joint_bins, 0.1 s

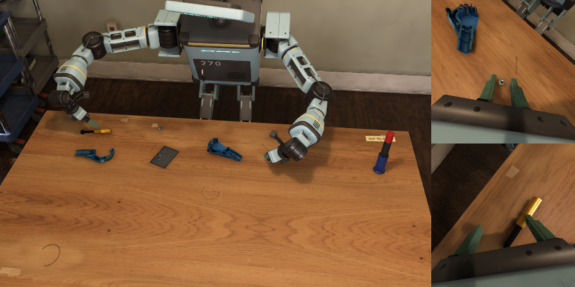R joints 120 78 -108 70 -69 98 30, 384 -582 813, -36 31 -88, 65 76 1, 92. L joints 96 38 -69 63 111 -106 -113, 511 248 798, -54 -44 -71, -64 77 1, 30. Torso joints 359. Base. Camera 1874 229 2157, -72 -11 -69, -12 99 -3

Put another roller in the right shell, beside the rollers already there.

128 128 128 128 128 128 128 214 127 128 128 127 127 128 127 70 128 128 128 128
